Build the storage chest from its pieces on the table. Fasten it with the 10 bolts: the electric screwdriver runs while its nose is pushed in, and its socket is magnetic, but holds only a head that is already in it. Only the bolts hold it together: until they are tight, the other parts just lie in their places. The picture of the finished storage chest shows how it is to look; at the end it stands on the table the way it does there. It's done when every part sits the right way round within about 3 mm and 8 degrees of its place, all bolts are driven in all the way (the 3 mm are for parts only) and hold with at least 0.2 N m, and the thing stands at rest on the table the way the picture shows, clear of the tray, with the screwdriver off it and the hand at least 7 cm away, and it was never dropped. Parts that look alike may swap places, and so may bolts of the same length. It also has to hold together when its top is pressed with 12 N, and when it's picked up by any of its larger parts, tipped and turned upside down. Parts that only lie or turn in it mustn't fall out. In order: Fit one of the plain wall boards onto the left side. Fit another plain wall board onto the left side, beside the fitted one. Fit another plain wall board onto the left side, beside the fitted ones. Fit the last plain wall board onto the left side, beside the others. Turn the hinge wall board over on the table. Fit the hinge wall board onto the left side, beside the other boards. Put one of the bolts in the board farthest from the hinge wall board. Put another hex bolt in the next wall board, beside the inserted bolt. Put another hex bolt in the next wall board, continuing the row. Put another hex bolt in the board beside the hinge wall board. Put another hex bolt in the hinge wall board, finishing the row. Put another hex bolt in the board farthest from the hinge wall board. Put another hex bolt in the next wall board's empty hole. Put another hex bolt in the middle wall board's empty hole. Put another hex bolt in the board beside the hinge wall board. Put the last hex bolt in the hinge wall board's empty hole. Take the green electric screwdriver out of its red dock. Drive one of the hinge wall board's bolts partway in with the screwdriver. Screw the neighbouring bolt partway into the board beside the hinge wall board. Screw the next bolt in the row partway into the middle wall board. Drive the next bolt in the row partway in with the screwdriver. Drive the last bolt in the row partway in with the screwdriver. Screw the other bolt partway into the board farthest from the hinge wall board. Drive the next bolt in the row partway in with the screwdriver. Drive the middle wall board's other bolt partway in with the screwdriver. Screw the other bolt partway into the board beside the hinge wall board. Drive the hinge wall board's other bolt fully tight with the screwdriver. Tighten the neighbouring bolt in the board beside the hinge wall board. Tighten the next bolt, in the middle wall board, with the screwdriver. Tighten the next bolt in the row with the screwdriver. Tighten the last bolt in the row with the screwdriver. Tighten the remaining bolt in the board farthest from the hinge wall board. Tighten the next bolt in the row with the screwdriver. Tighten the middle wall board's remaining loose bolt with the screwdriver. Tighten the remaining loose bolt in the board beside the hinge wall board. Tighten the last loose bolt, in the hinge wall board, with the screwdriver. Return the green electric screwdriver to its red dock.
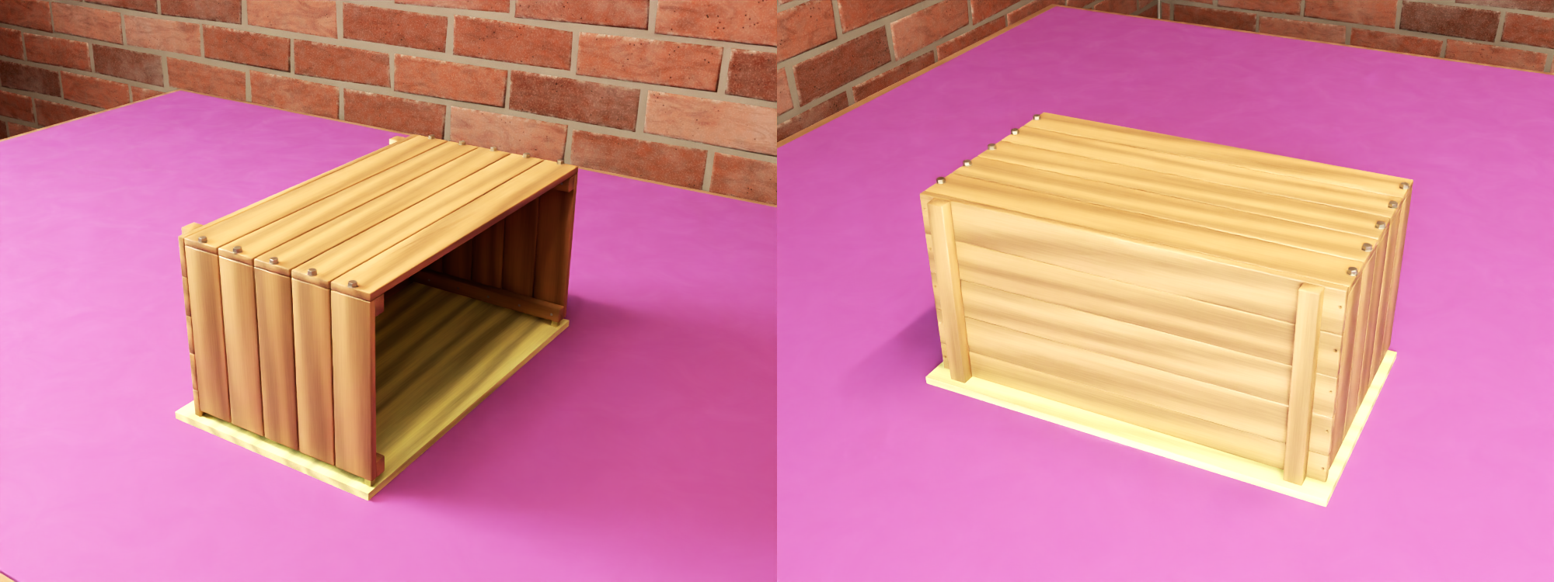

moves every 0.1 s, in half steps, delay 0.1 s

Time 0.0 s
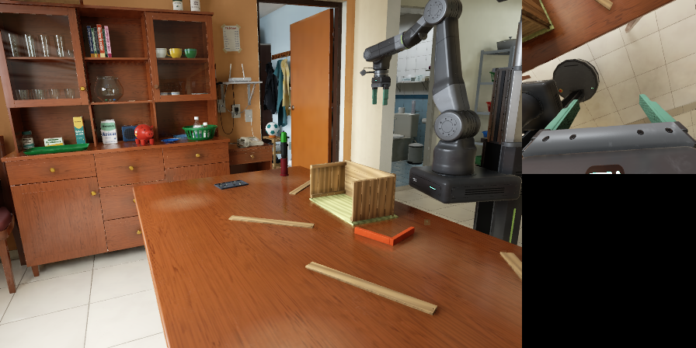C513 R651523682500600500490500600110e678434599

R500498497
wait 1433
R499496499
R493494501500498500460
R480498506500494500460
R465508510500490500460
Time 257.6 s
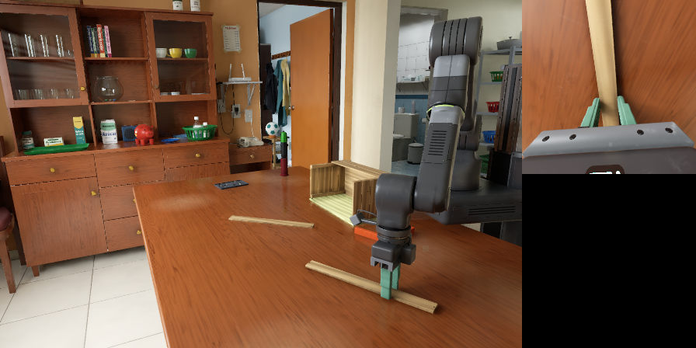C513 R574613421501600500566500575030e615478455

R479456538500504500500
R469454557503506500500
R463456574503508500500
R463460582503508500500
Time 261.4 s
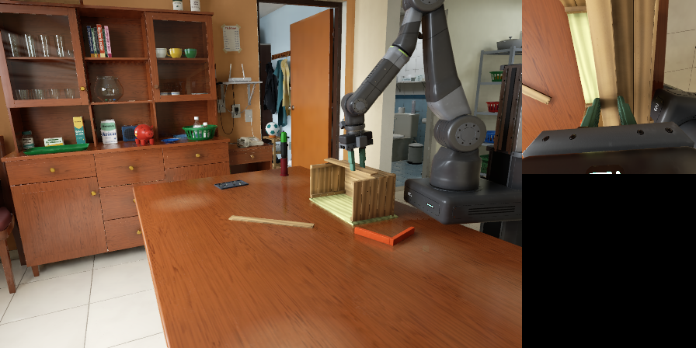C513 R591573552510599502594489533030e630437531

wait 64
R501506499
R501514499
R501512499
R501508499
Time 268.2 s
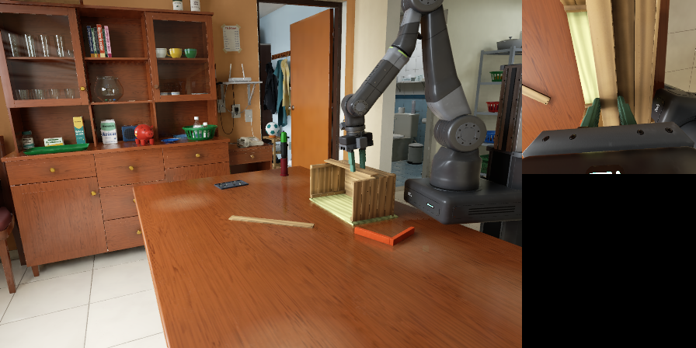C513 R591575552510599502594489533030e627438531

hold
R503502500
hold
R501502501500500500514
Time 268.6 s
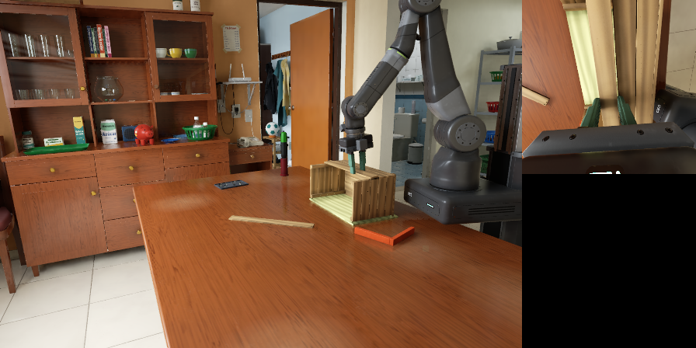C513 R591576552510599503594489533030e627438531

R500500500500500500505
hold
hold
hold
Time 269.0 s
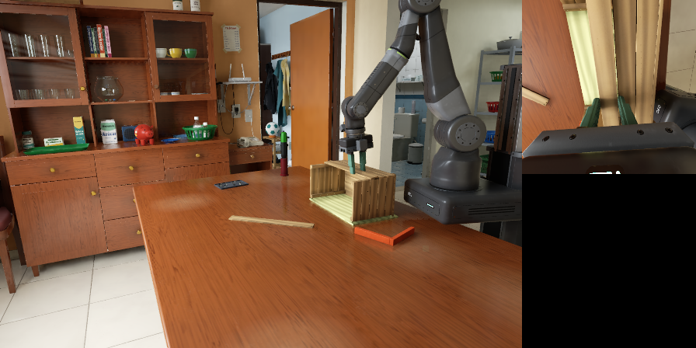C513 R591576552510599503594489533044e627438531

R504500501
R504500501
R507500501
R507500501
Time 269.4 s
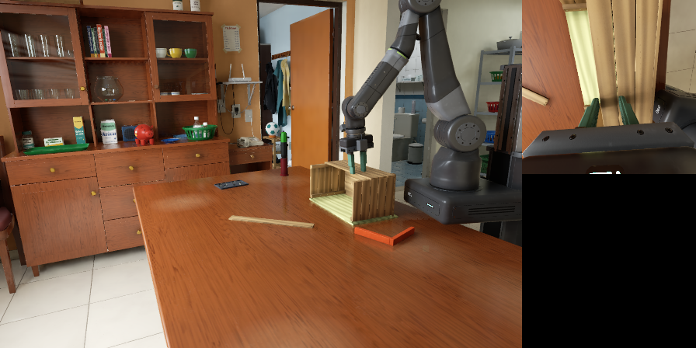C513 R591576552510599503594489533035e627438531

R507500501
hold
R506500500
R506500500499500499510
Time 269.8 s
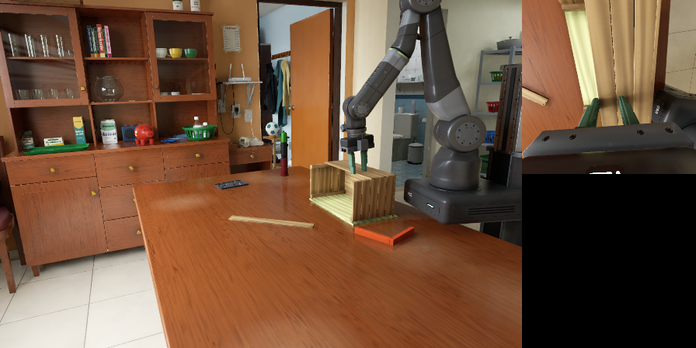C513 R592576553510599502594490533036e627438531

hold
hold
hold
hold
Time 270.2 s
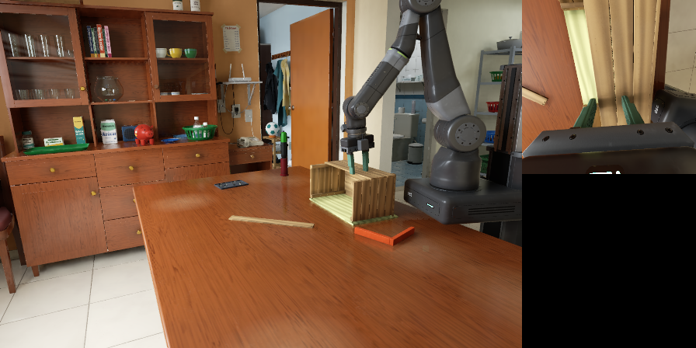C513 R592576553510599502594490533046e627438532

hold
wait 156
R500494500
R500486500
R496472496
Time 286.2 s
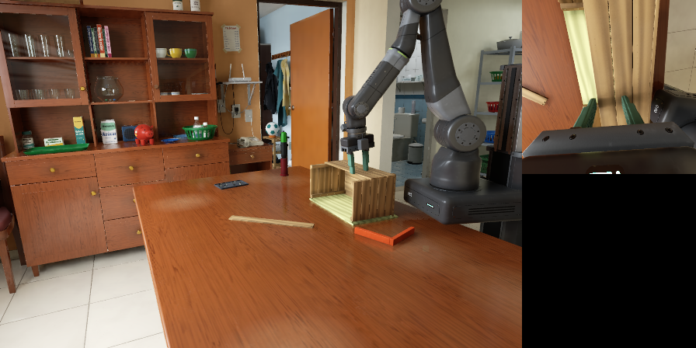C513 R592575553510599502594489533046e629437532

R490460493500498500505
R473458485501494501500
R457466475501488501500
R442480456499484501500
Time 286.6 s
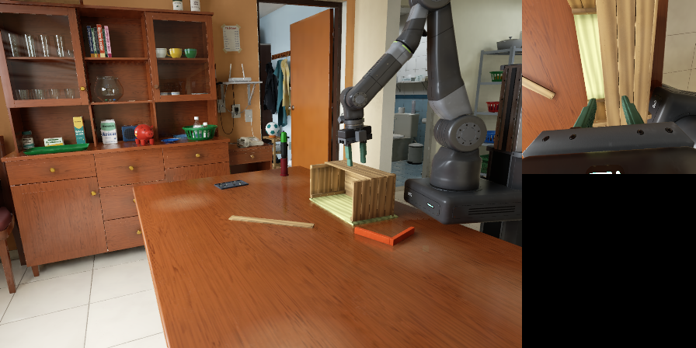C513 R586567549510599503592490538046e634435529

R431494442499482501505
R425502434499480501497
R425502428499480501500
R429502424499480501500
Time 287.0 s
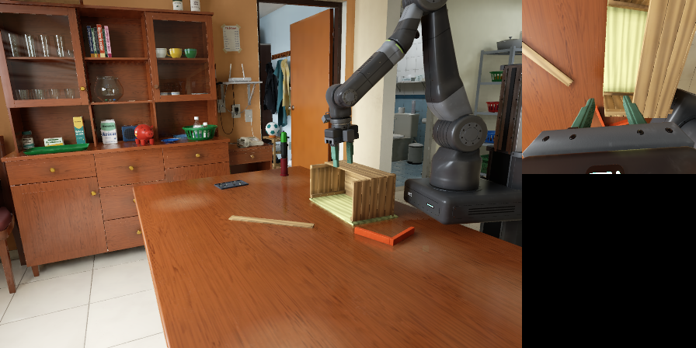C513 R570566535509600504585491551051e626439524

R436504420499480501507
R440506415499480501500
R445506414497480503500
R453506411497482503500
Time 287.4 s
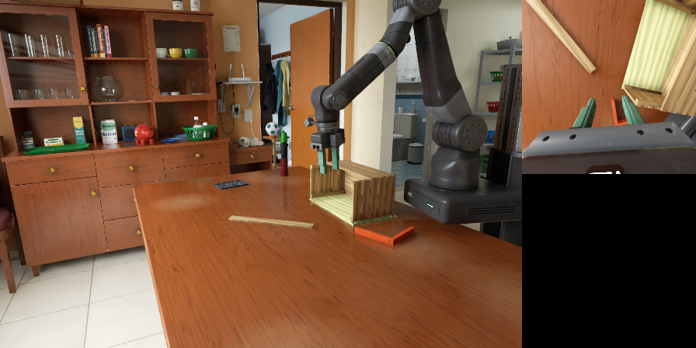C513 R556567517507600505577491564048e617443515

R459508408499482501500
R463510407499480501500
R467510405499480501500
R473510405497482503500
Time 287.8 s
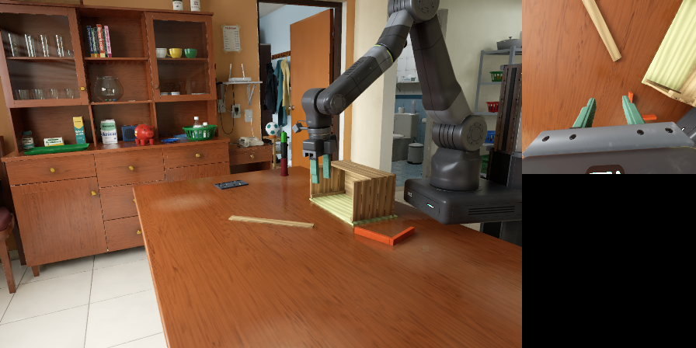C513 R547570496506600505566492574048e611449505

R478512402497482503500
R487514402499482501500
R494514401499482501500
R497512398497482500500
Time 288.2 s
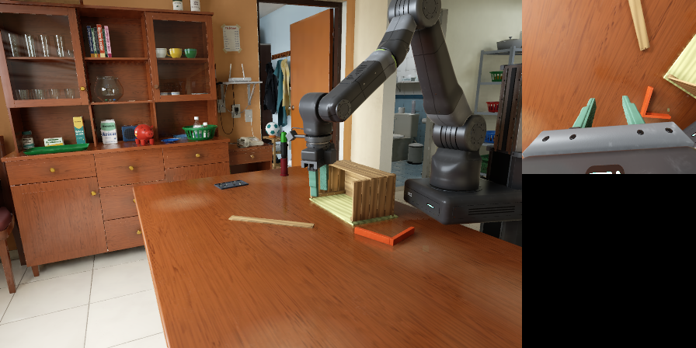C513 R543573474504600505556493583048e608454493

R500512398497484500500
R504512400499484501500
R508512398497482503500
R514514401496482501500
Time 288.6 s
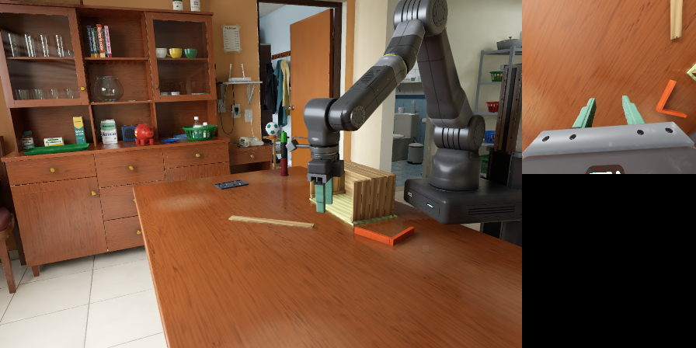C513 R544576450503600505544494590048e608461481

R522514407497484500500
R527514408499484501500
R529514408499482501500
R532516408497482500500
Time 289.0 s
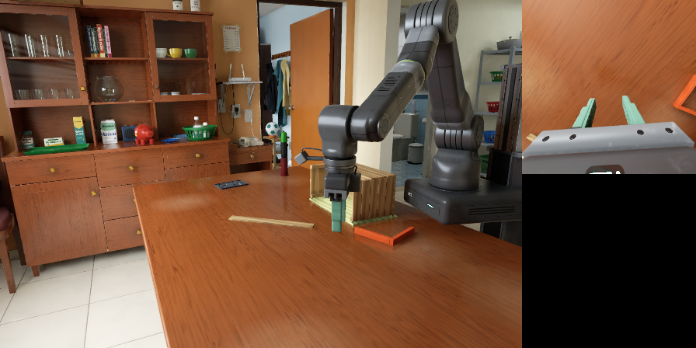C513 R549580429502600505532495595048e610467470

R538516408497484500500
R544518408497484500500
R546516408497484500500
R549516411497484500500
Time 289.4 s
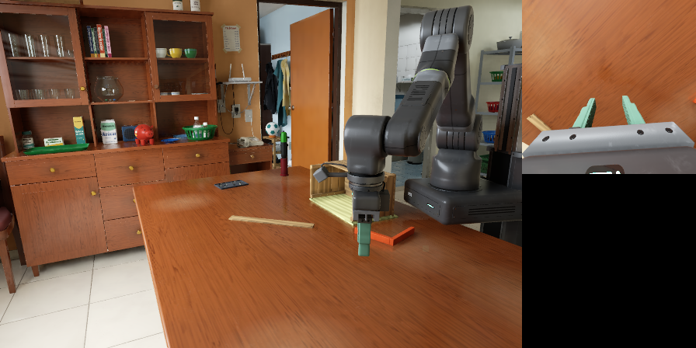C513 R558584408502600504520496598048e614474458

R553516415497484500500
R561518419499484501500
R565518421499484501500
R565518423497484500500
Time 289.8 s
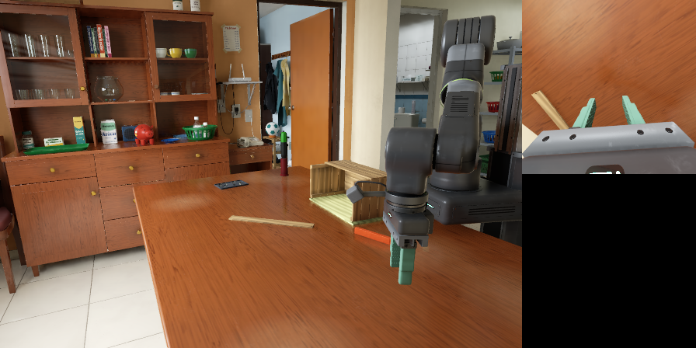C513 R571588389501600503507497600048e622481448

R563518428497484500500
R566518431497484500500
R571520432497486500500
R573518435497486500500
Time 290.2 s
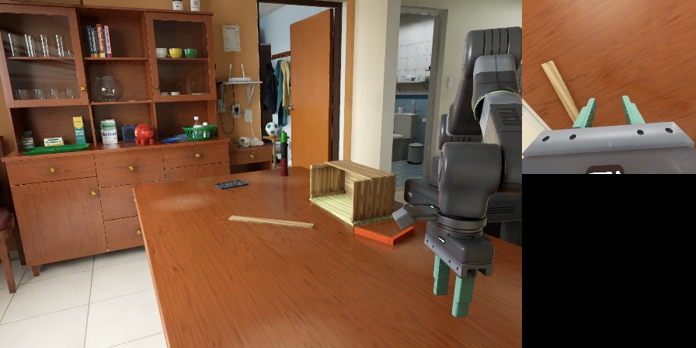C513 R585593373500600502496498600048e629489440

R579516438499484499500
R582518440499484499500
R580520442497484500500
R573518449497486500500
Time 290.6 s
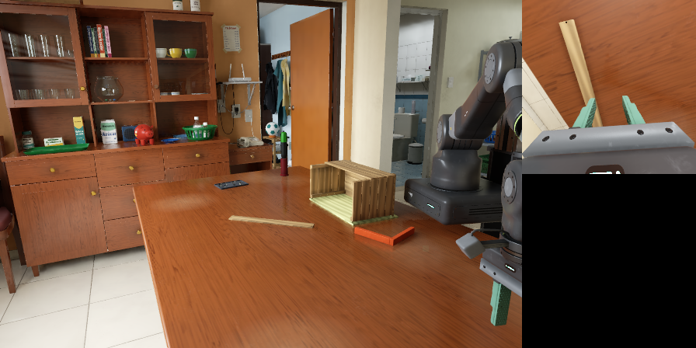C513 R605598358500600501482499598048e639496433

R565512460497488500500
R549508473499492499500
R532506484500494500500
R514504494
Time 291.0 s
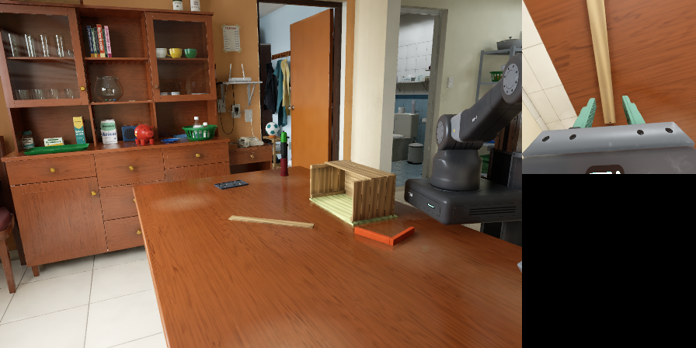C513 R614600352500600501476499597048e645501429

R506500500
hold
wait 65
R501502501500500500492
R500512500
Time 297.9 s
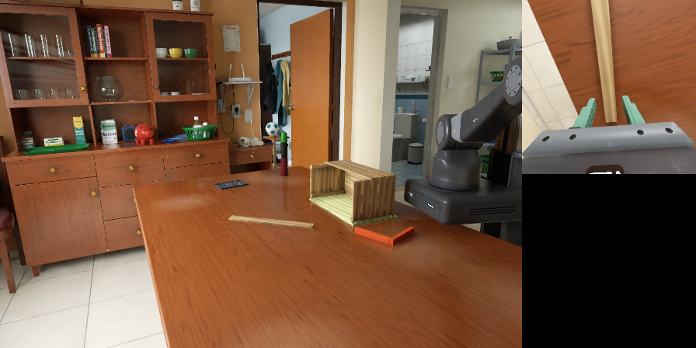C513 R614600352500600500476500597048e646501429

R499530499
R497548500
R499556501
R499550501
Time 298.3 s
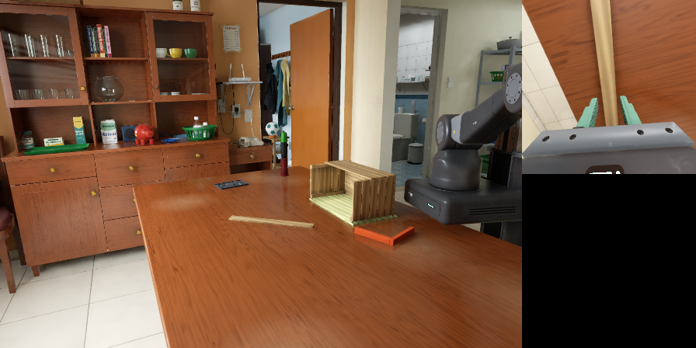C513 R614608351500600501476499597040e645508427

R500534500
R501518501
R501508501
hold
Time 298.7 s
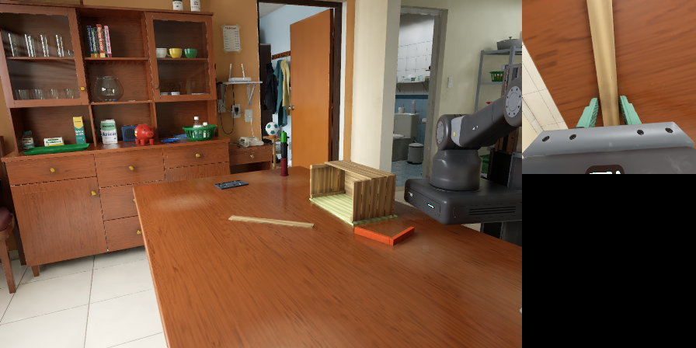C513 R614615351500600501476500597040e645511426

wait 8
R500498503
R500496503500500500480
R500494503
hold
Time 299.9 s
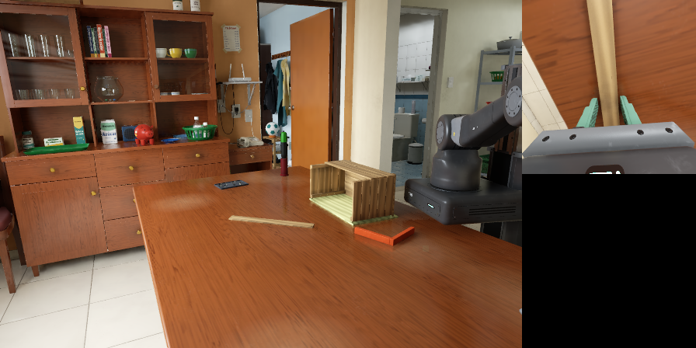C513 R614615351500600500476500597040e645511426

hold
R501498501
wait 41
R501496501
R501488501
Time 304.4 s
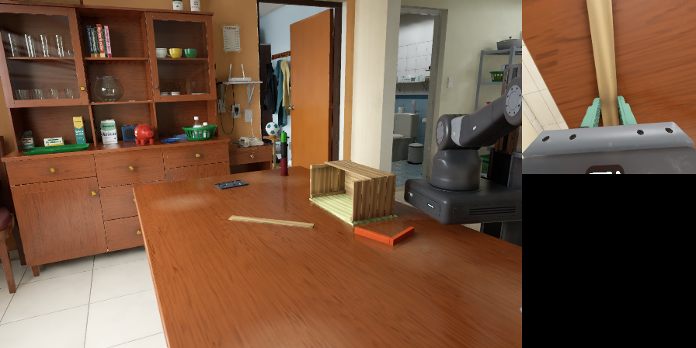C513 R614615351500600500476500597030e645511426

R497478503
R484468510500502500500
R468462518500506500500
R449460531500510500500
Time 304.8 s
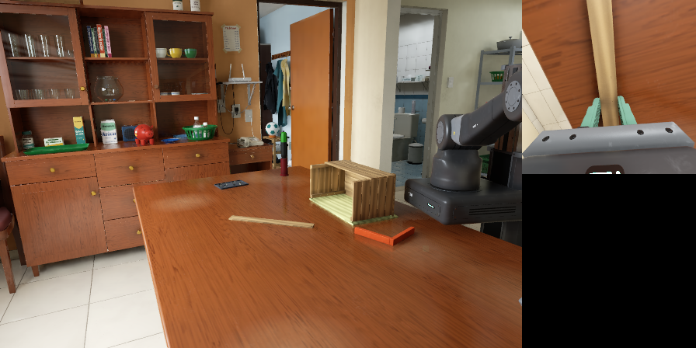C513 R612610352500600500477500597030e643506428

R432458543500512500500
R421460551499514501500
R417462555499516501500
R420466558500516500500
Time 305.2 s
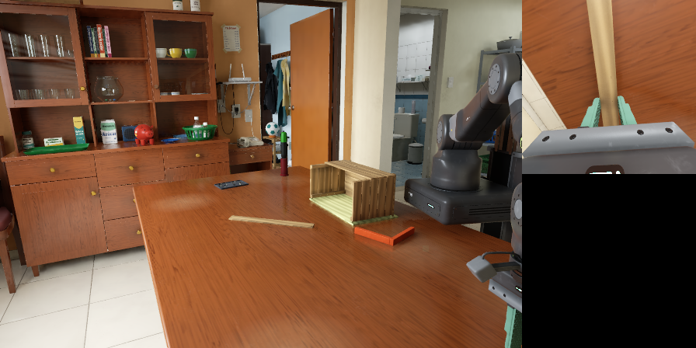C513 R596601362500600499487501599030e634496434

R422470561501516501500
R424470565501516501500
R425470570499516501500
R430468574499516501500
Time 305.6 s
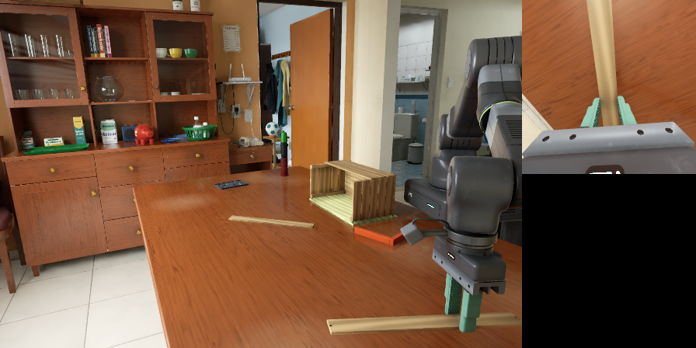C513 R579595375500600499500501600030e624488442

R435468577501516501500
R437468578501516501500
R439470581501516501500
R444470585501516501500
